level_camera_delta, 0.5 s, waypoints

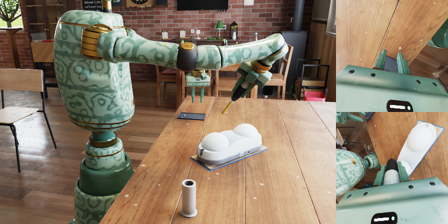R 265 280 1050, -39 82 42, 80 53 -29, 30. L 139 407 1374, 0 100 -4, -100 0 1, 30. Base. Camera 542, -1 32 95, 100 2 0

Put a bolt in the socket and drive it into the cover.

R500499500500500500470 L500500500500500500500 B500520618
